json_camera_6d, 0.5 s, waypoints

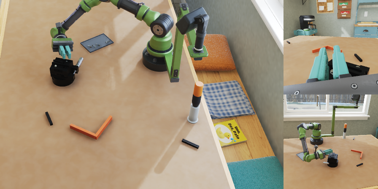R -345 -181 1903, 34 58 -74, -93 7 -37, 14. Camera 1354, 4 -71 -70
{"arm": {"position": [-0.345, -0.181, 1.903], "rotation": [0.166, -0.815, -0.556, -0.925, 0.067, -0.374], "gripper": 0.014}}

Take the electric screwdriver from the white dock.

{"arm": {"position": [-0.291, -0.147, 1.794], "rotation": [0.438, -0.648, -0.623, -0.758, 0.106, -0.643], "gripper": 0.025}}
